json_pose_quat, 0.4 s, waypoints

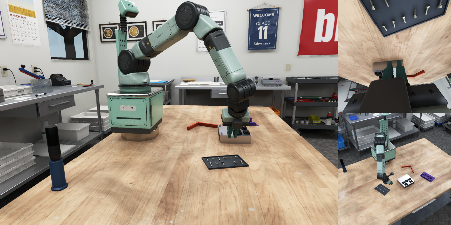R 455 -162 84, -7 52 -85, -99 -15 -1, 12. Camera 391 -1065 372, -21 95 -22, 98 21 -2
{"arm": {"position": [0.455, -0.162, 0.084], "rotation": [0.181, -0.729, 0.628, 0.202], "gripper": 0.012}}

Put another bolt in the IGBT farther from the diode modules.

{"arm": {"position": [0.430, -0.279, 0.058], "rotation": [0.026, -0.816, 0.577, 0.037]}}
